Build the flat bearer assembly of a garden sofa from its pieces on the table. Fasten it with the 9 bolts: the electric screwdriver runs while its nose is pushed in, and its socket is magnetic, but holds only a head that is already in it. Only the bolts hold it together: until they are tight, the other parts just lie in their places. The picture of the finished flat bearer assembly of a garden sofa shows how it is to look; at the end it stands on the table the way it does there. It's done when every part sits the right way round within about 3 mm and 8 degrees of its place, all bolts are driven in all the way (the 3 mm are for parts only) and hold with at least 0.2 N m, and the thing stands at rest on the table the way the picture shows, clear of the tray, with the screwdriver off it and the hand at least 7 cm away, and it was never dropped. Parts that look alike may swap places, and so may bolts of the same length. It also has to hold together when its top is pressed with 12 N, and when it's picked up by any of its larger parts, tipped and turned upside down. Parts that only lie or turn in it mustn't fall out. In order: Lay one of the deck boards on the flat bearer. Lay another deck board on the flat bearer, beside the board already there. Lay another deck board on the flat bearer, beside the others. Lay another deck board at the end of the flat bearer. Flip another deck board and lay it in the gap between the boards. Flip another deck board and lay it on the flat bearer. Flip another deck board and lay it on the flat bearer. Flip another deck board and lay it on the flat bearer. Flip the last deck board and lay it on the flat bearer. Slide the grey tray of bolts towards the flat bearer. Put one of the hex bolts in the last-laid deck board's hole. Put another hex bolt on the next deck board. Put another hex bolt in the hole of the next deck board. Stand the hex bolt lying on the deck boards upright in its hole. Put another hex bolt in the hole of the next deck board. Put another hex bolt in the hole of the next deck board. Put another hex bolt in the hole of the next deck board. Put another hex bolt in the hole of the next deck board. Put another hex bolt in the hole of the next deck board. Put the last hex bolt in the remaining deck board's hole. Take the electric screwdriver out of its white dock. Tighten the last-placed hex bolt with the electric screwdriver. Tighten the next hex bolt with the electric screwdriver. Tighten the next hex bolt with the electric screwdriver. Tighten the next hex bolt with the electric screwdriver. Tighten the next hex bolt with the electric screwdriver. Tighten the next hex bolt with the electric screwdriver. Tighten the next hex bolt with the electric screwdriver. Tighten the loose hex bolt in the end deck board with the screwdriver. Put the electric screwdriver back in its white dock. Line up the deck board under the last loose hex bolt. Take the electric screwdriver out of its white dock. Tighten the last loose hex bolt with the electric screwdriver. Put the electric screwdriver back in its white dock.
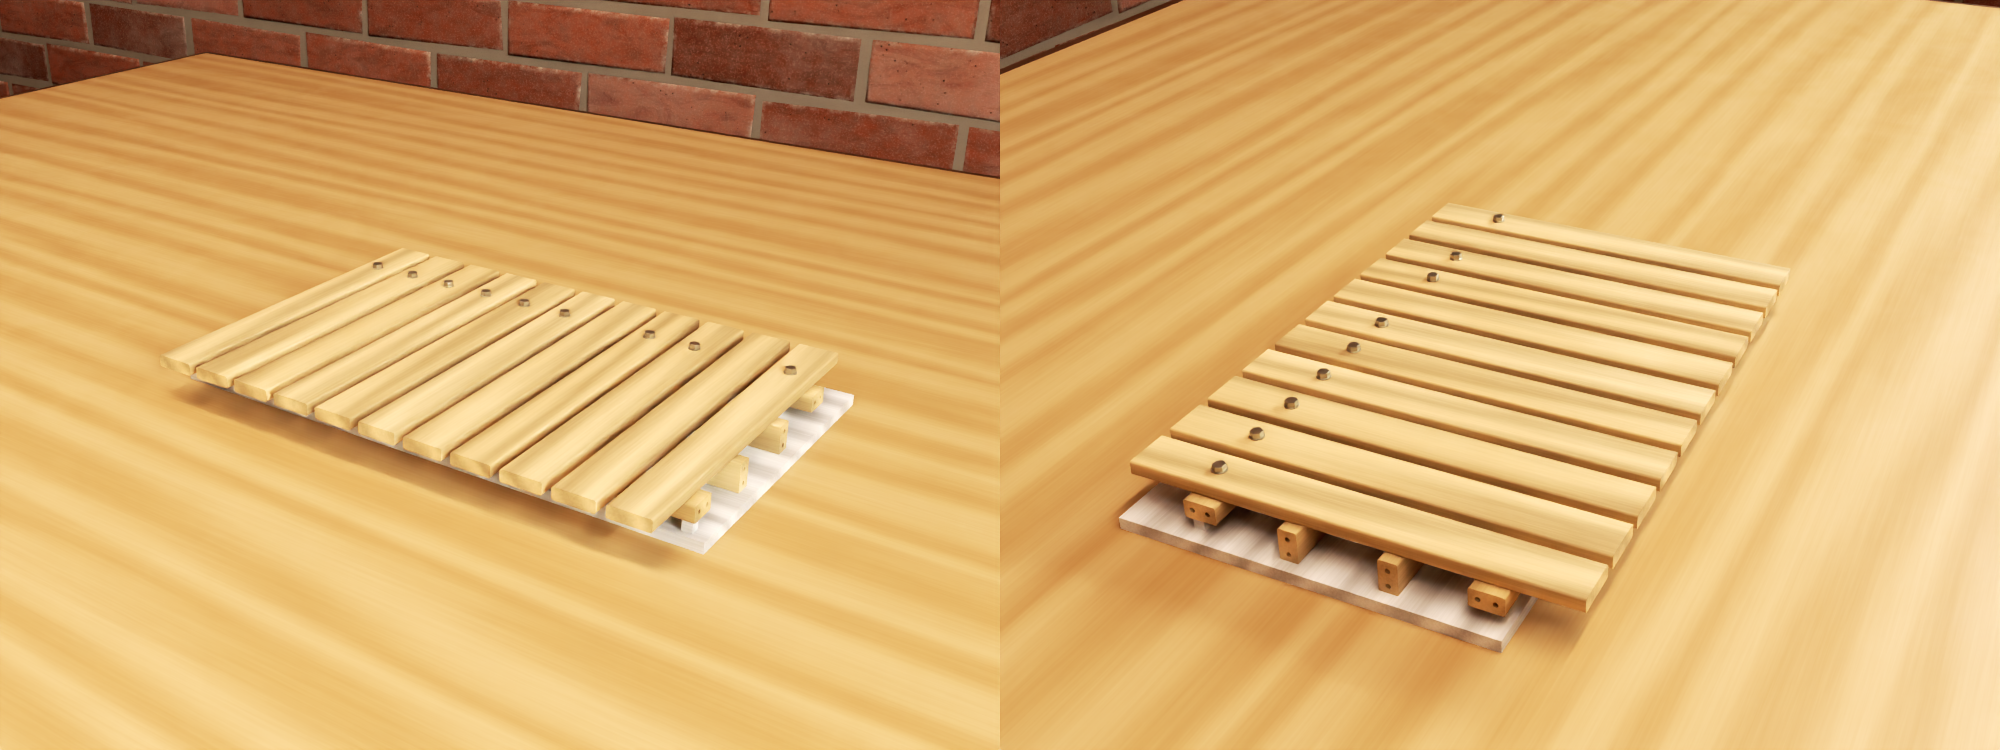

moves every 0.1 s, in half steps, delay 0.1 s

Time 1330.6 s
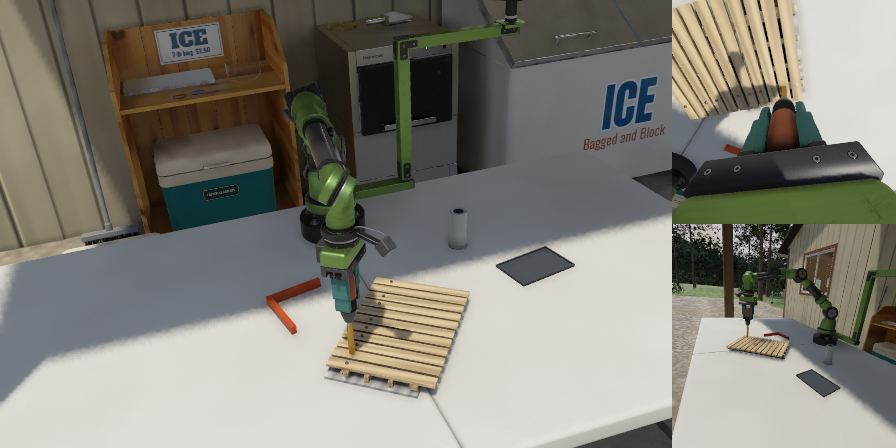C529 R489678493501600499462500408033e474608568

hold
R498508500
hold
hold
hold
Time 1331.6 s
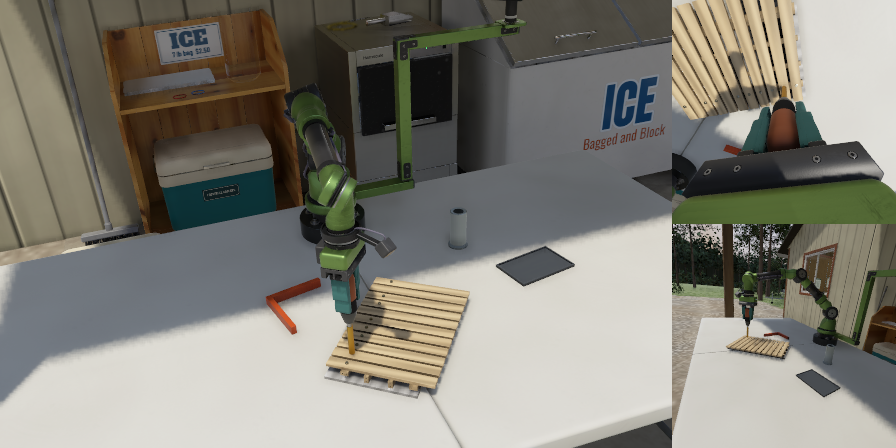C529 R489678492501600500462500407033e474609568

hold
hold
R500510500
hold
hold
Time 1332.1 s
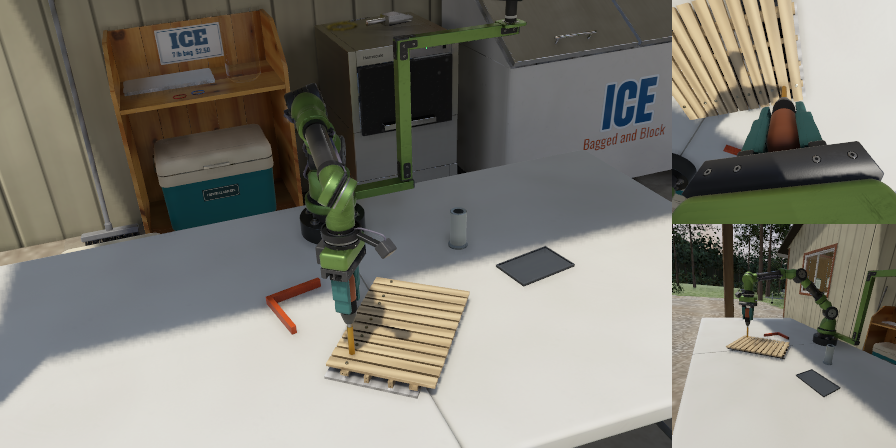C529 R489679492501600500462500407033e474609568

hold
R500510500
hold
hold
R498510500
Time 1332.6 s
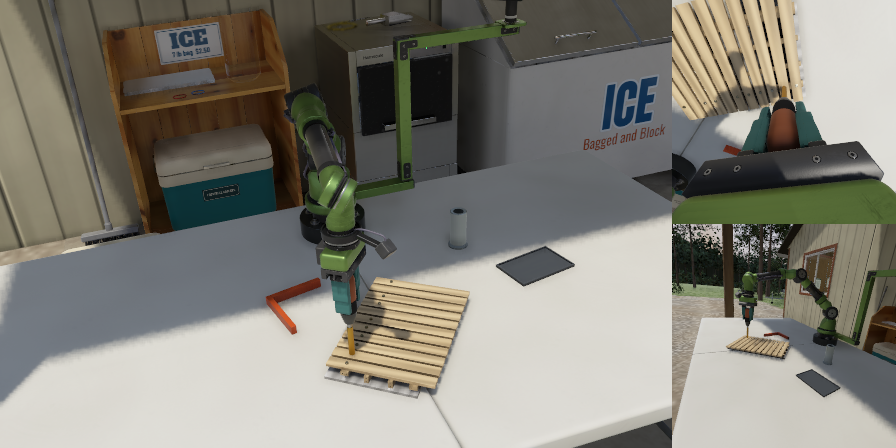C529 R489679492501600500462500407033e474609568

hold
R500512500
hold
hold
hold
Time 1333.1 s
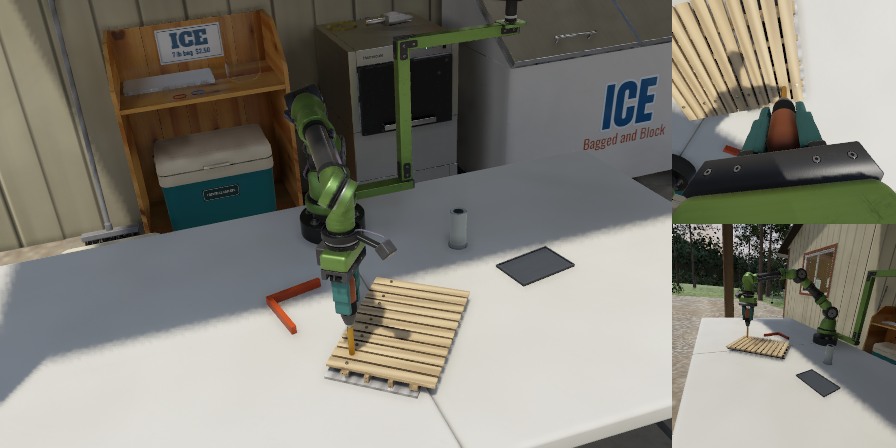C529 R489679493501600500463500407033e474609568

hold
hold
hold
hold
hold
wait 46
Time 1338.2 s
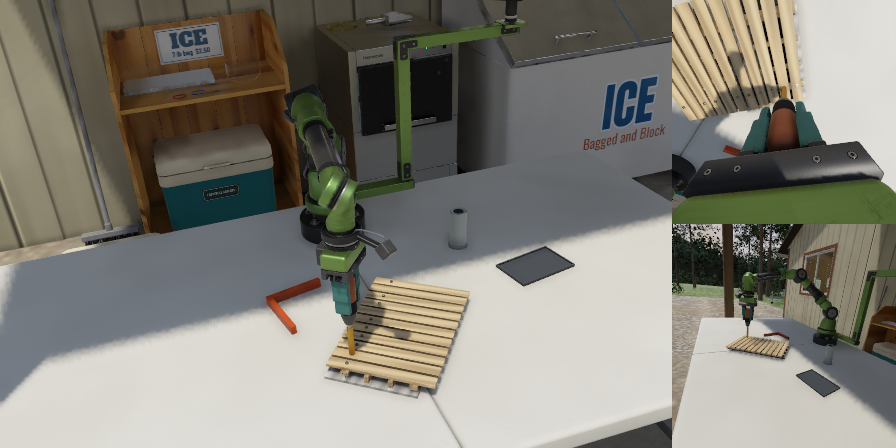C529 R489679492501600500462500407033e474609568

hold
hold
hold
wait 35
R498508500
R498504500
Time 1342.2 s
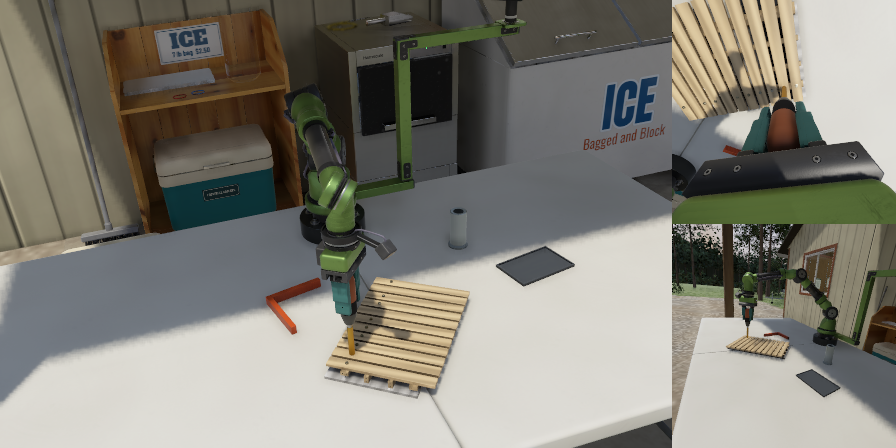C529 R489679492501600500462500407033e474609568

R500502502498500502500
R503500508492500503500
R506500517483500506500
R511504527473500511500
R515506534466500515500
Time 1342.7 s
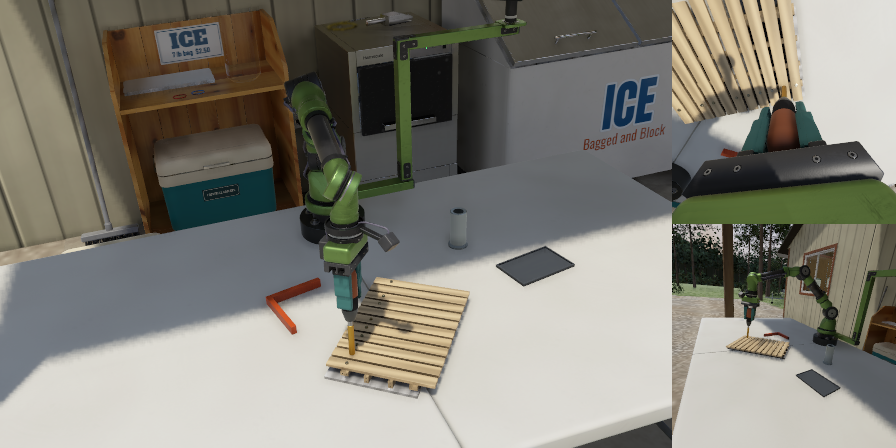C529 R491679496496599486462486408033e475601577

R515508536464500515500
R513510533466500515500
R511510529469500513500
R508506521479500510500
R503494508
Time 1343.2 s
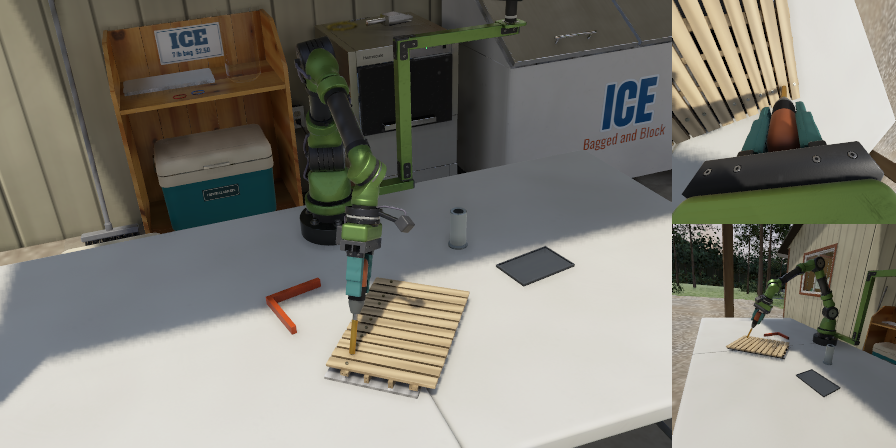C529 R494681504485590459466456417033e480591591

R499482494508500497500
R492472477525500490500
R489470467538500486500
R489474465542500480500
R489482469540500482500
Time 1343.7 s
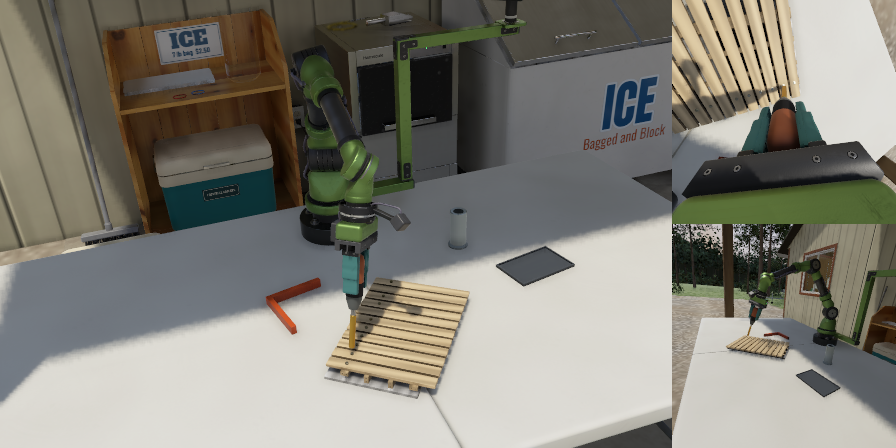C529 R492675500491597478463476410033e478594586

R490486477532500485500
R496490483521500490500
R497496492
hold
R500498500500500500500
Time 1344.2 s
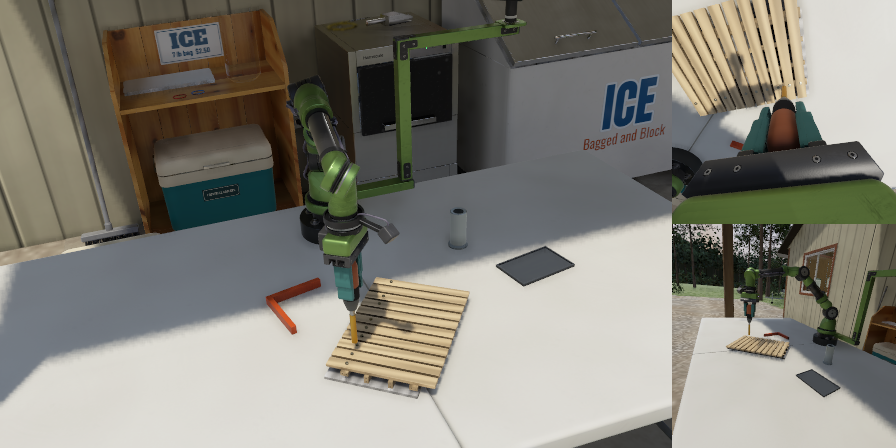C529 R491673495501600499462500408033e476606571

hold
R500498500
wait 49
R502488502
R503478506
R514468518e498484516
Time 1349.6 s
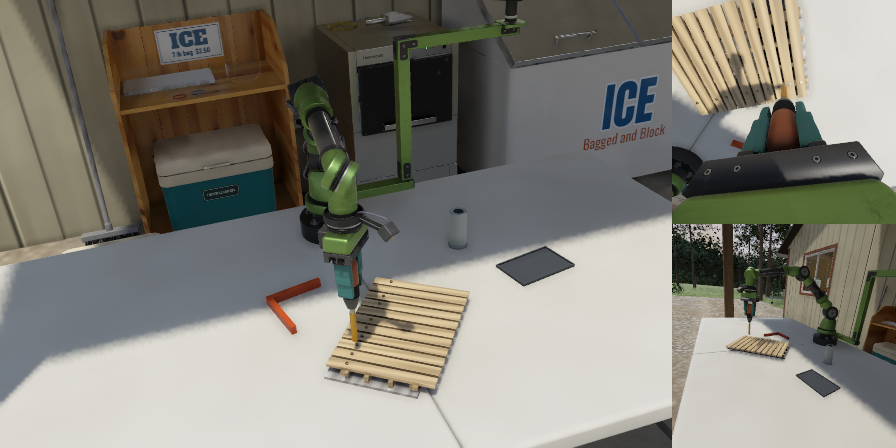C529 R491671496501600499462500408033e476605572

R525464533
R537464554
R547466573
R554470584
R558476588502498500500
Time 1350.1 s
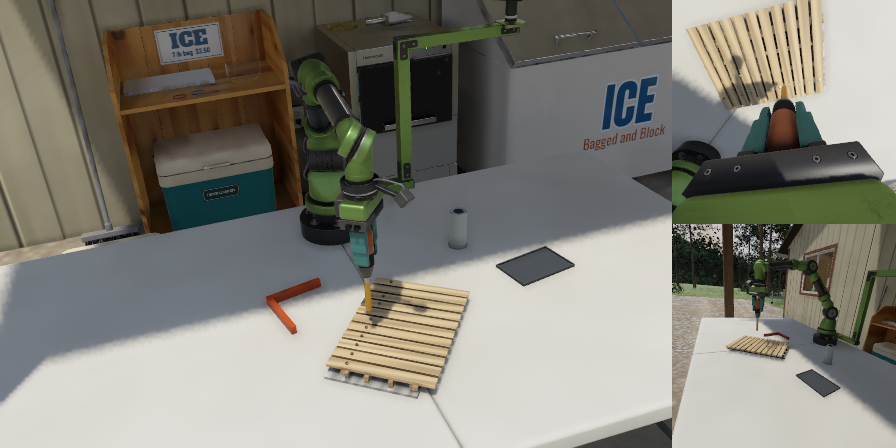C529 R500663509501600499462499408033e477596582

R557478590
R556478588
R556480586
R556482584
R558484586
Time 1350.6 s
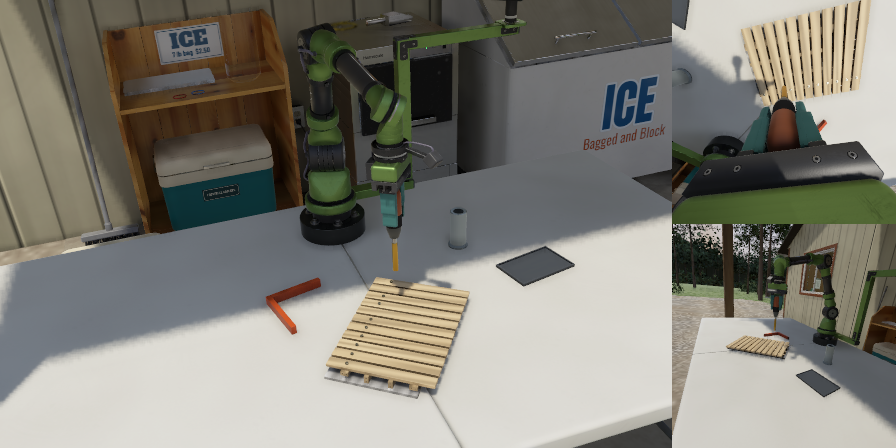C529 R517657536501600499463500407033e482586605

R556486588
R558490588
R559492588
R558494588
R558498588
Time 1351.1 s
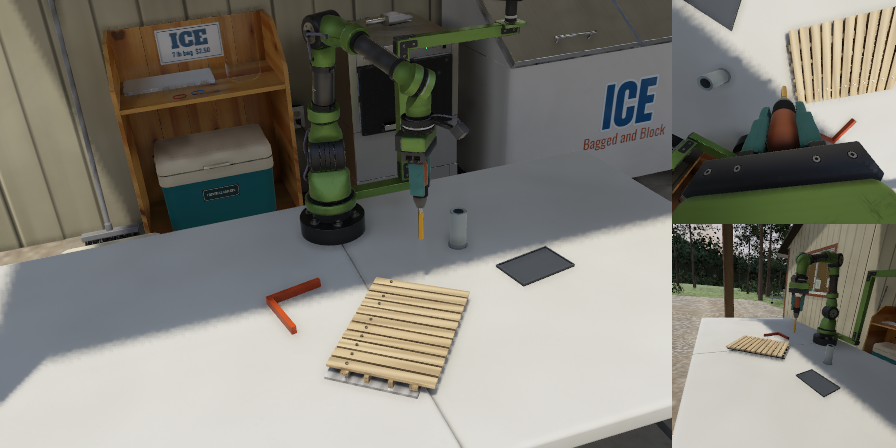C529 R531655558501600499463500407033e484583618

R557502590
R557504590
R559504588500498500500
R559504588
R554504580
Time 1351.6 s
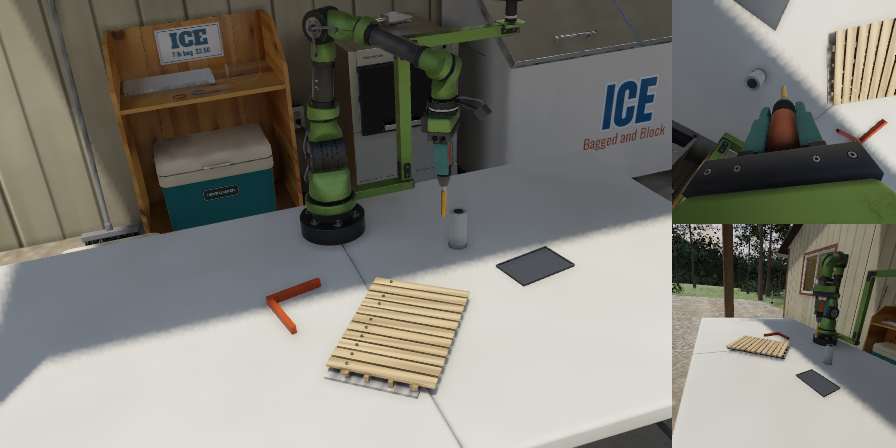C529 R547656582501600499463500407033e485583627

R546504567
R531510547
R519518530
R511532513
R506544505
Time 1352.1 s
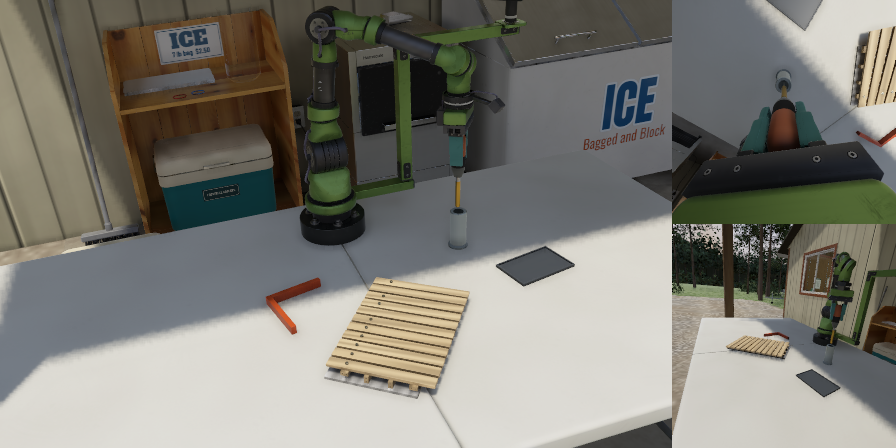C529 R557661596501600499463500407033e486583625

R502554500
R500558498
R498556498
R498550500
R500542498e509506469
